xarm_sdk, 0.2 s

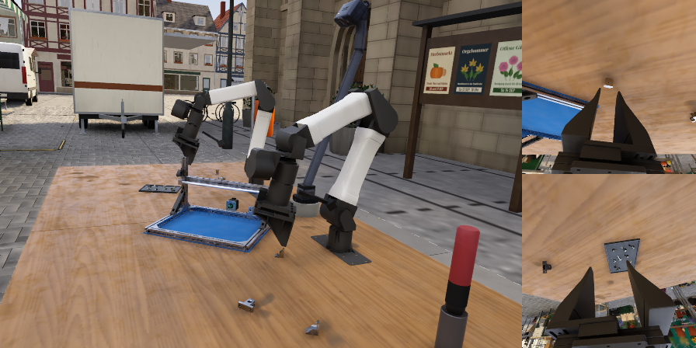R 306 -403 116, 32 -11 -94, 33 94 0, 56. L 231 307 47, 17 -10 -98, 46 89 -1, 28. Camera 655 1112 408, -39 -90 -21, -92 39 5
right.set_servo_cartesian([306.1, -402.7, 116.0, 179.8, 19.9, 160.7])
right.set_gripper_position(637)
left.set_servo_cartesian([230.6, 306.7, 46.8, -179.4, 11.4, 152.7])
left.set_gripper_position(314)

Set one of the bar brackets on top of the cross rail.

right.set_servo_cartesian([306.0, -402.6, 115.9, 179.8, 19.8, 160.7])
left.set_servo_cartesian([229.7, 306.1, 45.6, -180.0, 11.7, 150.7])
